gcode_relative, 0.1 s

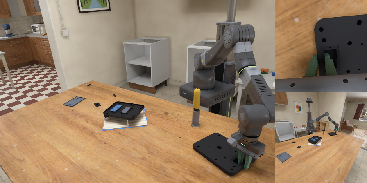R 444 543 23, 0 1 -100, -3 -100 -1, 16. Base. Camera 1079 844 630, -46 -79 -40, -85 53 -8

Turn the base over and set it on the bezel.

G91 G1 X1.3 Y-4.5 Z11.0 A-0.2 B-0.1 C0.7 S0.0
